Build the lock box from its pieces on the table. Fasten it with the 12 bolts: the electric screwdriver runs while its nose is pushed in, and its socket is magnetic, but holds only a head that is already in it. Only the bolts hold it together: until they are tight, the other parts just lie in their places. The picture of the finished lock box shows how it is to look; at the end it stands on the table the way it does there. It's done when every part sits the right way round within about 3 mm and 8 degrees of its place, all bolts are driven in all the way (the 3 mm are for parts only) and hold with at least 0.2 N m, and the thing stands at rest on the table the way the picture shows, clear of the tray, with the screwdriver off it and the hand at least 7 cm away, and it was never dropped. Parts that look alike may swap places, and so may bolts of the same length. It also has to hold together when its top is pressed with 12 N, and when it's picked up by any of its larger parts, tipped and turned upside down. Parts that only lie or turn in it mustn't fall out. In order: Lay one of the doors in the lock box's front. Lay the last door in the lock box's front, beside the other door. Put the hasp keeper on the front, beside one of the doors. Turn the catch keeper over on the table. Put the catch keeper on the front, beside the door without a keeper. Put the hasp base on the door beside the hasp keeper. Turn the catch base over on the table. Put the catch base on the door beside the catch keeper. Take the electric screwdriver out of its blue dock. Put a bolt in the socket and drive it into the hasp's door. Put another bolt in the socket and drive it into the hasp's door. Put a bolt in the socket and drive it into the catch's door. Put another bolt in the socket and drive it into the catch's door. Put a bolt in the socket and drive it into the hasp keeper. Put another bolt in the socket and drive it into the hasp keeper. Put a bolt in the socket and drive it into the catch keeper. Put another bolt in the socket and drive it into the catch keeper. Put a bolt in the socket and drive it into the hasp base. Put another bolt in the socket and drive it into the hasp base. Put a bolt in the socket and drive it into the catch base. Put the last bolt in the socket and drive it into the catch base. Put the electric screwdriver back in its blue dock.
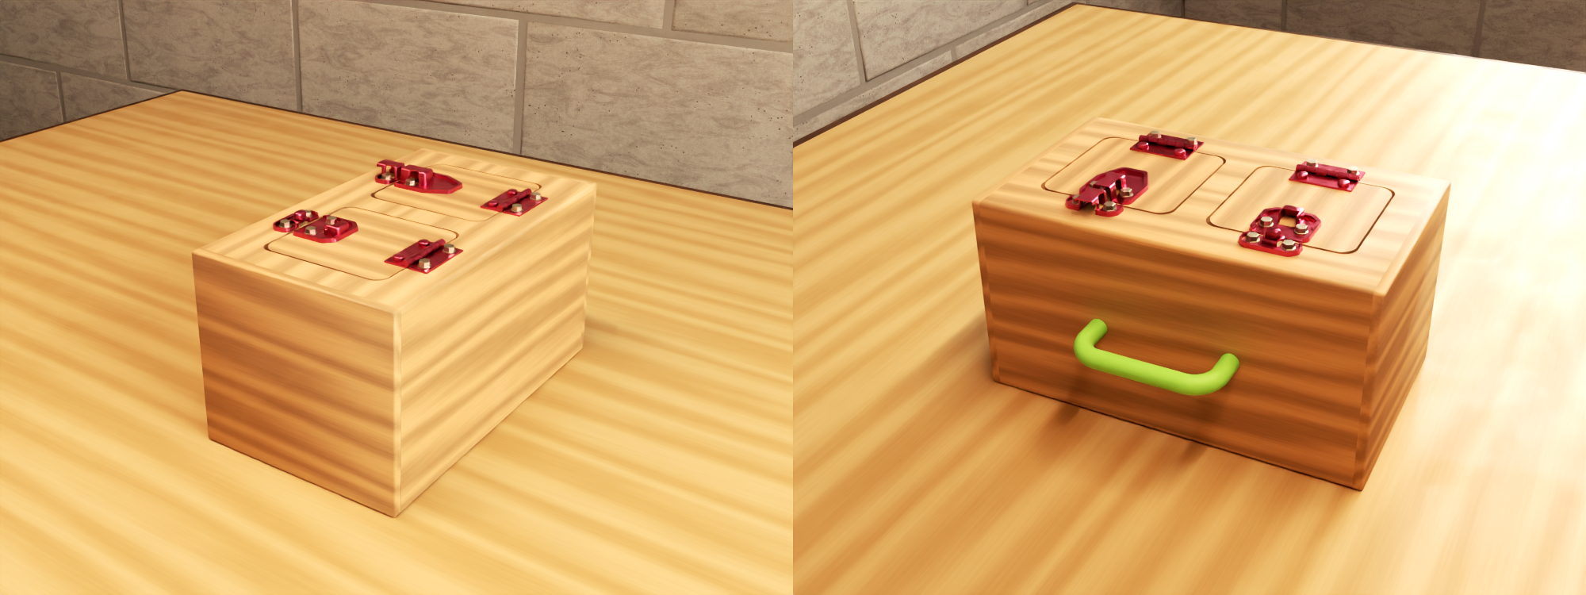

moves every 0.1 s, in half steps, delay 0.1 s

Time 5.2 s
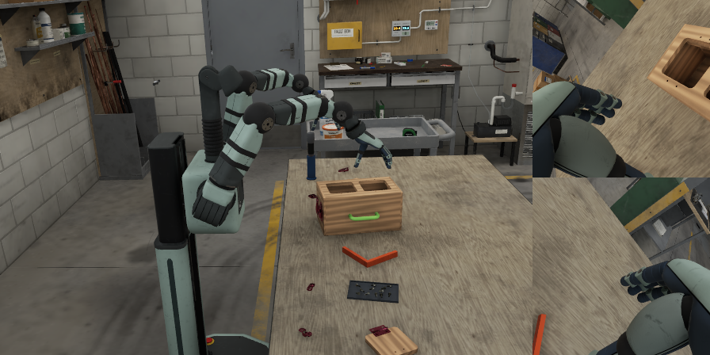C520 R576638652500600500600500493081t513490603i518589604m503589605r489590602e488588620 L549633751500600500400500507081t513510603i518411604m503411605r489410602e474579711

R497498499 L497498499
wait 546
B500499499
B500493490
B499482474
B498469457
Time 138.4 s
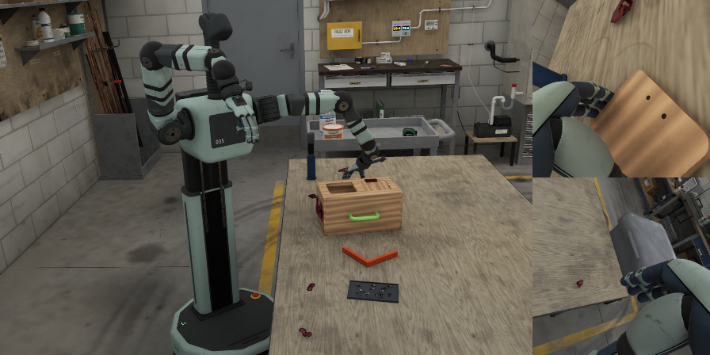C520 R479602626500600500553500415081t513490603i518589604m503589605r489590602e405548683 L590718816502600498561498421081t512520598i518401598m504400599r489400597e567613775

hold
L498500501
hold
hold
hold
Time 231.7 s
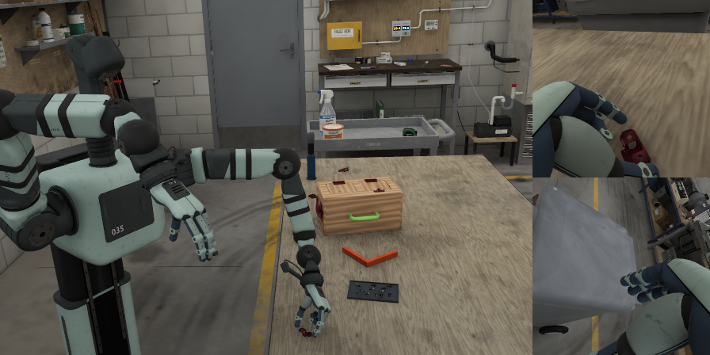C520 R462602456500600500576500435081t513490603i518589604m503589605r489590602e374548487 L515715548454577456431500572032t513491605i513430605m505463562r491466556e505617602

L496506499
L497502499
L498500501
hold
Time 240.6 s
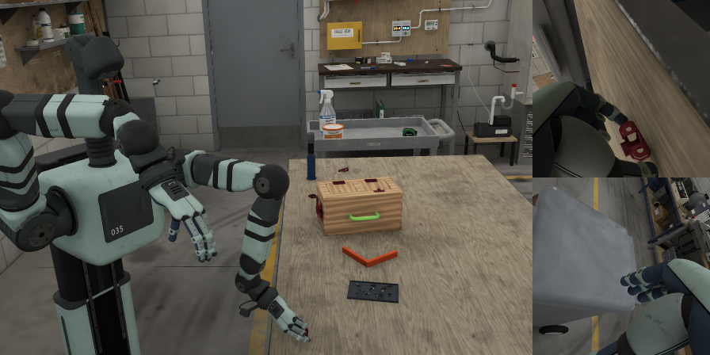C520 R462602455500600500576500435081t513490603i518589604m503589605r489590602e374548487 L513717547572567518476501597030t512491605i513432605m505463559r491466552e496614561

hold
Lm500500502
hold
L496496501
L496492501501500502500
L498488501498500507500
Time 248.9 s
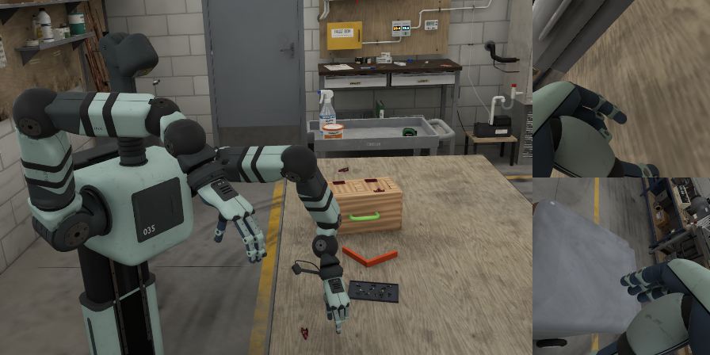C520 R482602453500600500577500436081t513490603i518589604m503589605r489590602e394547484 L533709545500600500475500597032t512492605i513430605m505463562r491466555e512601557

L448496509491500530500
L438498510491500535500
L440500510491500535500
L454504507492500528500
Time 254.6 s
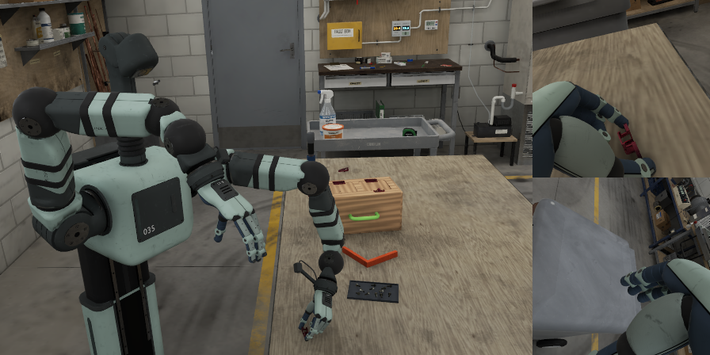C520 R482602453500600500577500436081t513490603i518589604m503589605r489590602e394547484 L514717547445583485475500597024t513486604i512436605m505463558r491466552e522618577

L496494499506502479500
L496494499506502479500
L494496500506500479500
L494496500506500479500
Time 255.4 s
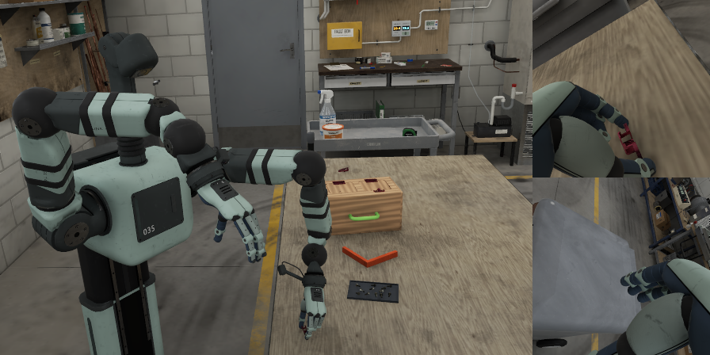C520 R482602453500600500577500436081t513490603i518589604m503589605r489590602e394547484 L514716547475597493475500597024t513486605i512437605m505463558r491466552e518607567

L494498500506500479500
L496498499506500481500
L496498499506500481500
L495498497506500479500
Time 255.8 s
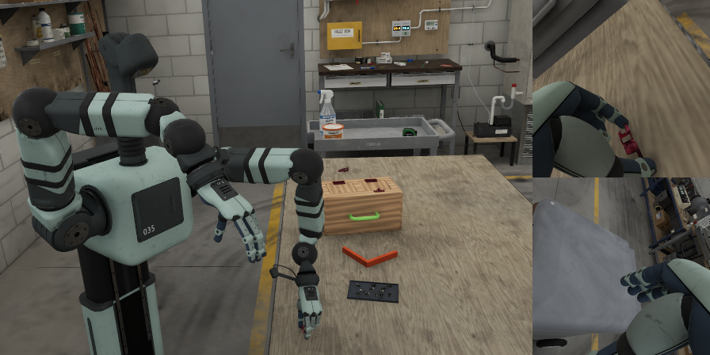C520 R482602453500600500577500436081t513490603i518589604m503589605r489590602e394547484 L513716548488599497475500597024t513486605i512437605m505463558r491466552e517606564

L494498500506500479500
L494498500506500479500
L494500500504500480500t500496499
L496500499506500479500
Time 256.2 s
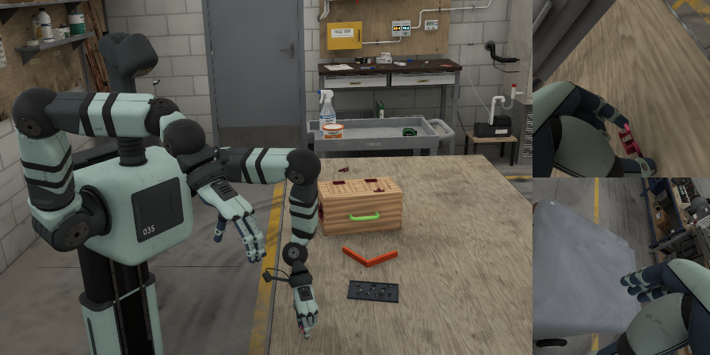C520 R482602453500600500577500436081t513490603i518589604m503589605r489590602e394547484 L513715547503600501475500597024t513486605i512437605m505463558r491466552e515605560

L496500499506500479500
L495498497506500479500
L494498500506500479500
L494498502504500480500
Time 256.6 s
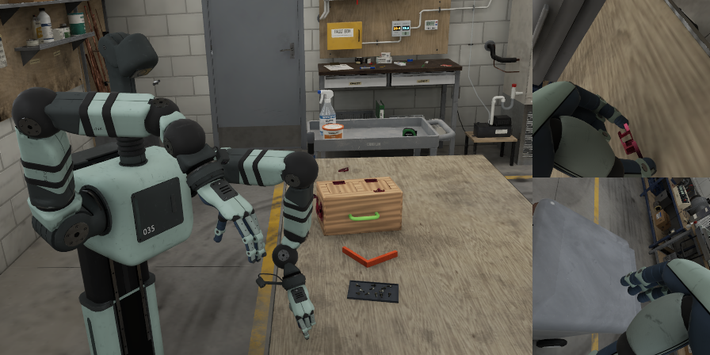C520 R482602453500600500577500436081t513490603i518589604m503589605r489590602e394547484 L513716547520598505475500597024t513486604i512437605m505463558r491466552e512606555

L494500500504500480500
L494500500506500479500
L494500502506500479500
L494498502506500479500
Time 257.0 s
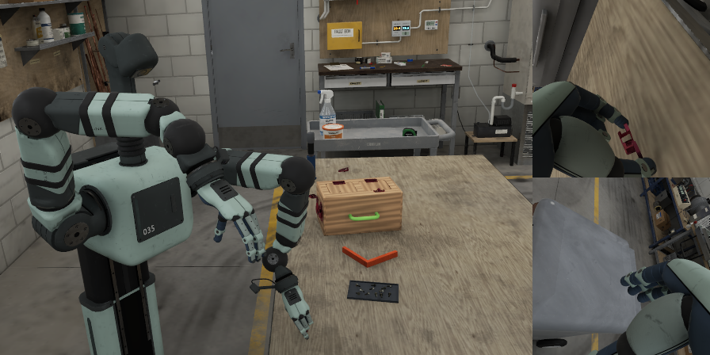C520 R482602453500600500577500436081t513490603i518589604m503589605r489590602e394547484 L513715547533594508475500597024t513486604i512437605m505463558r491466552e511608553

L494500502506500479500
L494500502506500479500
L495502504506500479500
L497502503506500479500
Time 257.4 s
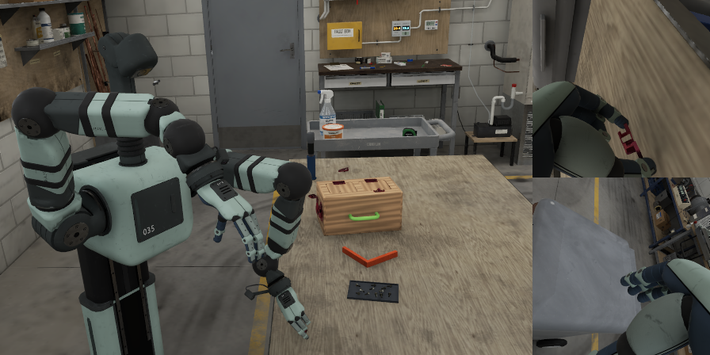C520 R482602453500600500577500436081t513490603i518589604m503589605r489590602e394547484 L512715547548587512475500597024t513486604i512437605m505463558r491466552e510611551

L497500503504500480500
L499500503504500480500
L496500501506500479500
L496500501506500479500
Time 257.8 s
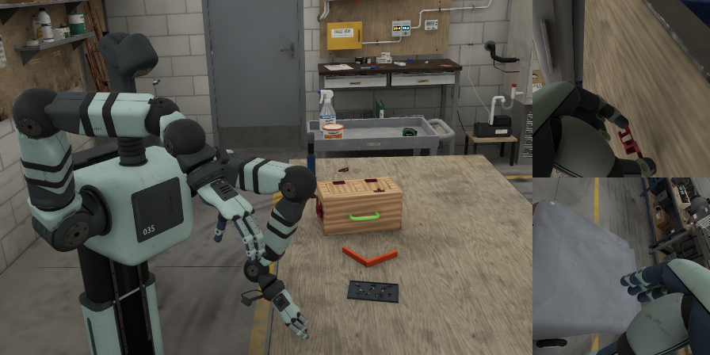C520 R482602453500600500577500436081t513490603i518589604m503589605r489590602e394547484 L512716547561578515475501597024t513486604i512437605m505463558r491466552e513616556

L496500501504500482500
L496500501505500484500e498526501
L496500501504500488500
L497500499501500491500
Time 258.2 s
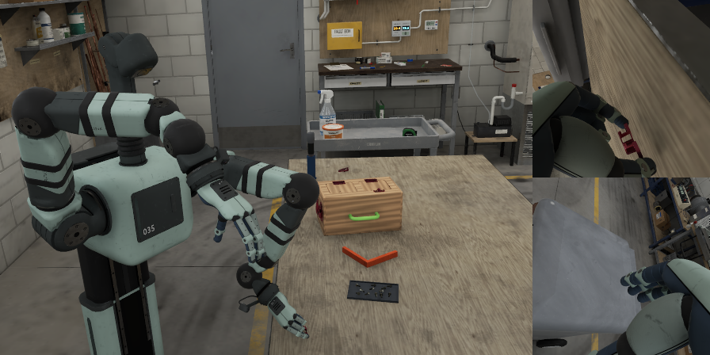C520 R482602453500600500577500436081t513490603i518589604m503589605r489590602e394547484 L512715547570570518475500597024t513486604i512437605m505463558r491466552e514620557

L497502499
L498504501
L498506501
L498506501
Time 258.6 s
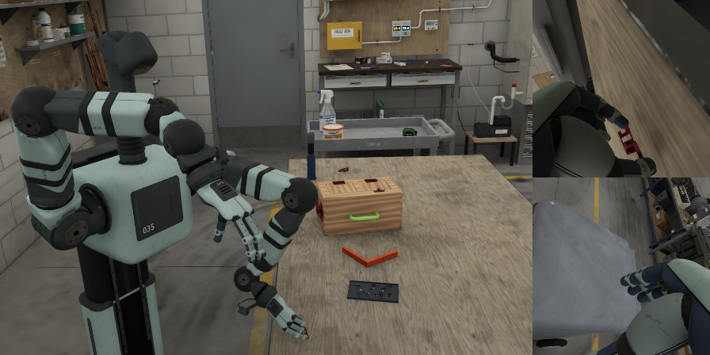C520 R482602453500600500577500436081t513490603i518589604m503589605r489590602e394546484 L512716547572567518475501597024t513486604i512437605m505463558r491466552e513623556

L499504503
L499502503
hold
L498500501
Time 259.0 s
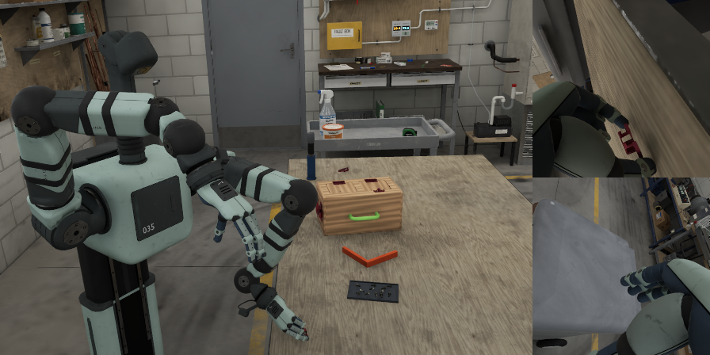C520 R482602453500600500577500436081t513490603i518589604m503589605r489590602e394546484 L512717547572567518475501597024t513486604i512437605m505463558r491466552e513624556

Lt499496500
hold
hold
hold
Lt501496500
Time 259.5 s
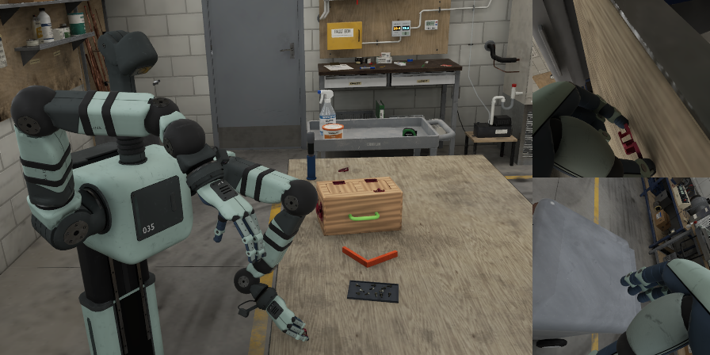C520 R482602453500600500577500436081t513490603i518589604m503589605r489590602e394546484 L512717547572567518475501597024t512486605i512437605m505463558r491466552e513624556

hold
Lt500498500i500502500
Lt499500500i500500501
Lt499501500i500499500
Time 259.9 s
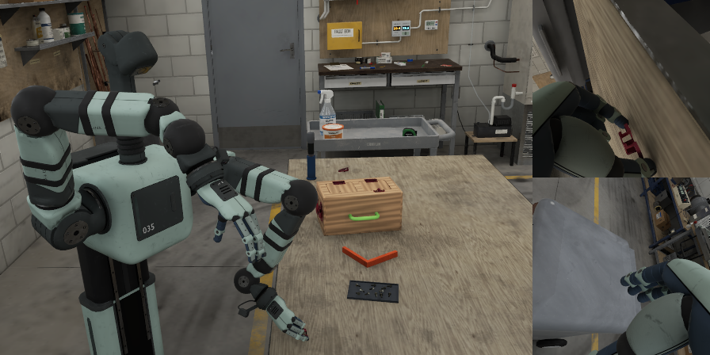C520 R482602453500600500577500436081t513490603i518589604m503589605r489590602e394546484 L512717547572567518475501597024t513487605i512436605m505463558r491466552e513624556

Lt500501500
Lt500501500i500499500
Lt500502500i500498500
Lt500505500i500496500
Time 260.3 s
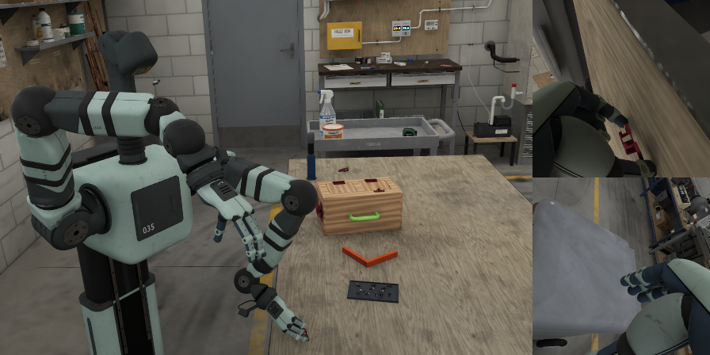C520 R482602453500600500577500436081t513490603i518589604m503589605r489590602e394546484 L512717547572567518475501597027t512488605i512434606m505463558r491466552e513624556

Lt500504500i500496500m500500502r500500501
Lm500500503r500500503
hold
Lm500500502
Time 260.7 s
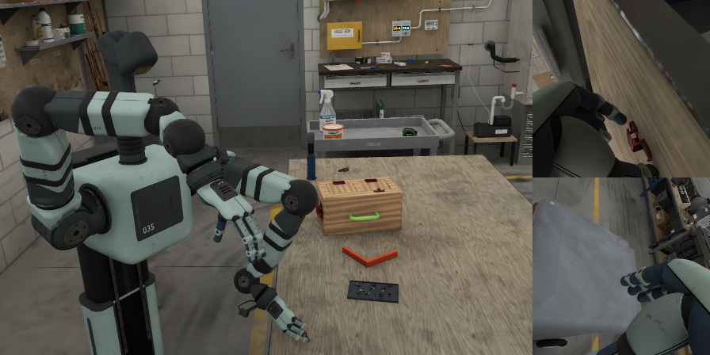C520 R482602453500600500577500436081t513490603i518589604m503589605r489590602e394546484 L512717547572567518475501597032t512492605i512431606m505463561r491466553e513624556

Lr500500501
L498498501r500500501
L498494501
L498490501501500502500t500499500
L501486502498500507500
L503482501495500516500
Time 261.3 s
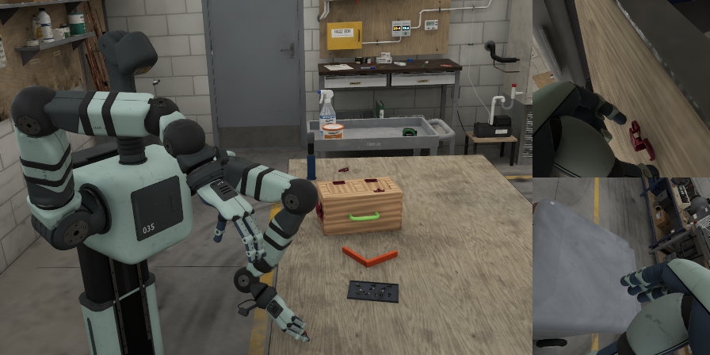C520 R482602453500600500577500436081t513490603i518589604m503589605r489590602e394546484 L512716547571568518475500597032t512492605i512431606m505463562r491466555e513621557

L503478501492502526500
L501478504489502537500
L502482506489500550500e454436439
Re504502499 L504482505487498555500
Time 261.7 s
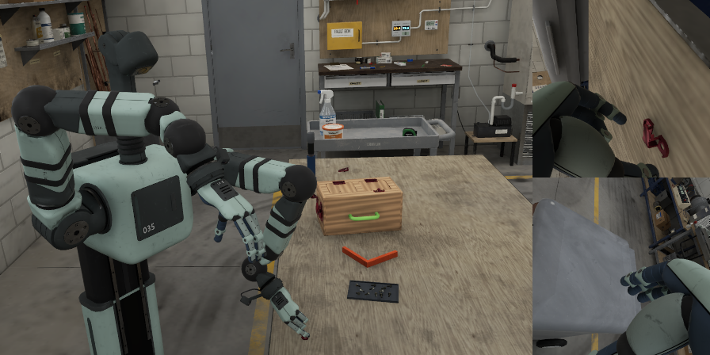C520 R482602453500600500577500436081t513490603i518589604m503589605r489590602e394547484 L512713547554583513476501597032t512491605i512431606m505463562r491466555e507608548

L508480504486498558500
L508484504484500554500
L506490504486500547500
L503492503489500537500
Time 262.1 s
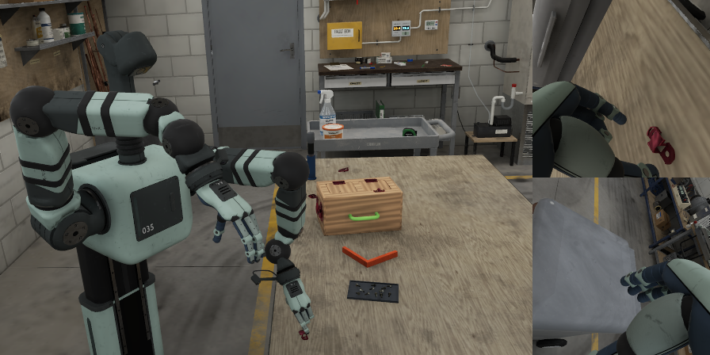C520 R482602453500600500577500436081t513490603i518589604m503589605r489590602e394546484 L513710547517598504475501597032t512491605i512431606m505463562r491466555e510602553

L502494499494500525500
L499498498496500514500
L498498501
hold
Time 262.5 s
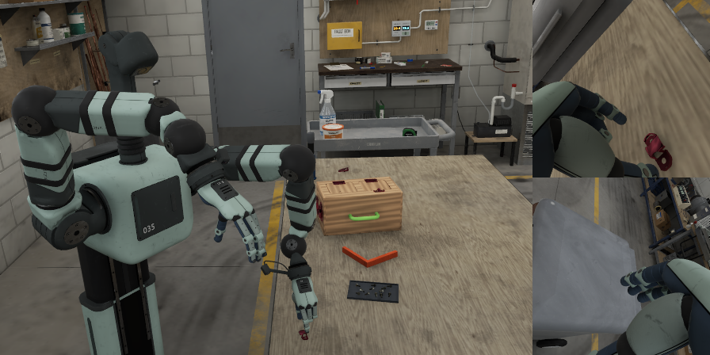C520 R482602453500600500577500436081t513490603i518589604m503589605r489590602e394546484 L513709547501600500475501597032t512491605i512431606m505463562r491466555e512601555

hold
hold
hold
hold
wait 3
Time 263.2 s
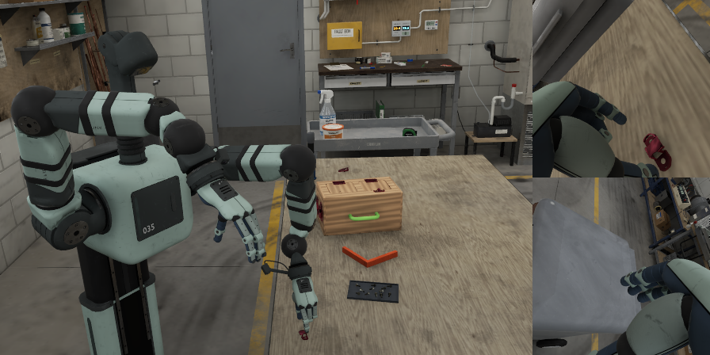C520 R482602453500600500577500436081t513490603i518589604m503589605r489590602e394546484 L513709547501600500475501597032t512491605i512431606m505463562r491466555e512601556

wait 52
B498505507
B493513522
B486524540
L501500510 B481532555
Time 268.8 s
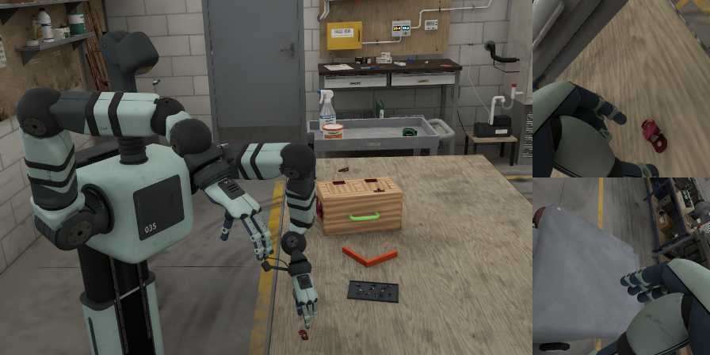C520 R487603458500600501579500439081t513490603i518589604m503589605r489590602e397546486 L514709554501600500471500596032t512491605i512431606m505463562r491466555e513601561

B478537562
B477538565
B479536561
B483530551
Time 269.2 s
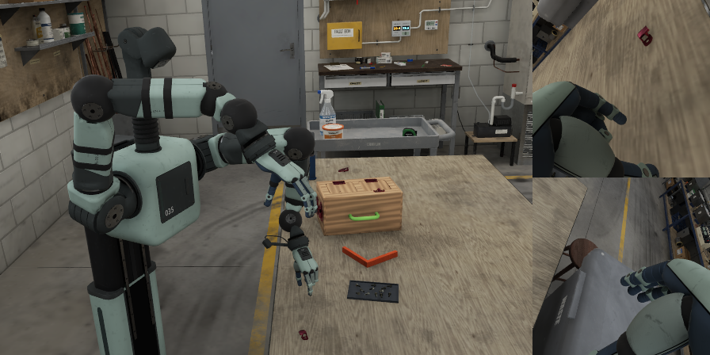C520 R508602497500600499589500455081t513490603i518589604m503589605r489590602e412546503 L517709595501600499454501589032t512491605i512431606m505463562r491466555e514601598

B488521535
B494510517
hold
hold
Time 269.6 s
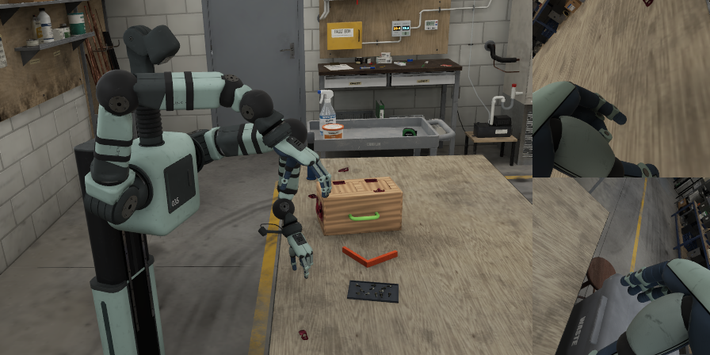C520 R514601515500600499593500463081t513490603i518589604m503589605r489590602e421546515 L515709613501600499446501584032t512491605i512431606m505463562r491466555e511601620

hold
hold
hold
hold
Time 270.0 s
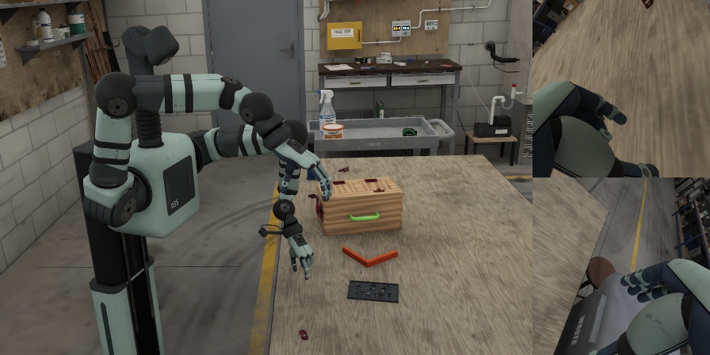C520 R514602513500600500593500463081t513490603i518589604m503589605r489590602e421546515 L515709611501600500446501584032t512491605i512431606m505463562r491466555e511601620

hold
hold
hold
hold
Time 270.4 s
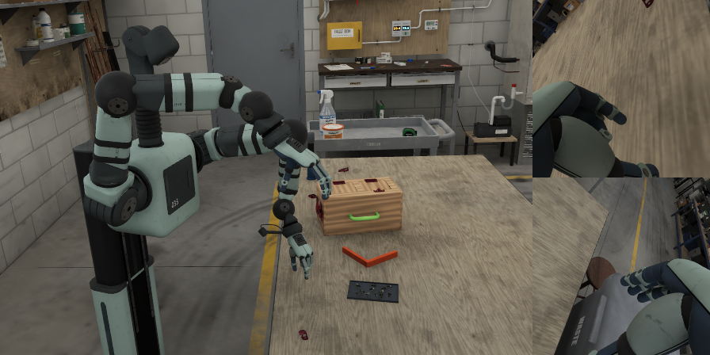C520 R514602513500600500593500463081t513490603i518589604m503589605r489590602e421546515 L515709612501600500446501584032t512491605i512431606m505463562r491466555e511601620

hold
Li500499500
Lt500504500i500495500
Lt500510500i500488500
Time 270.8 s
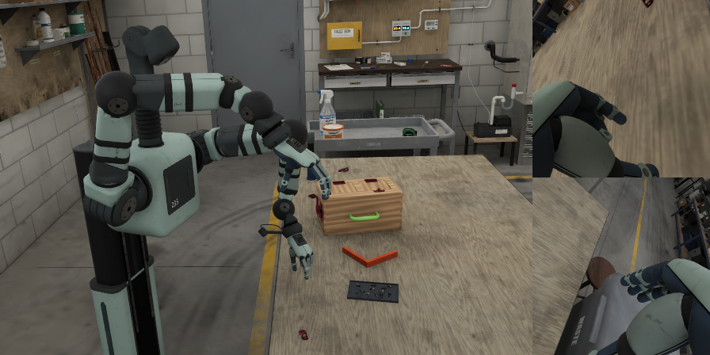C520 R514602513500600500593500463081t513490603i518589604m503589605r489590602e421546515 L515709612501600500446501584032t512491605i512430606m505463562r491466555e511601620

Lt500516499i500484499
Lt501516498i501486498
hold
hold
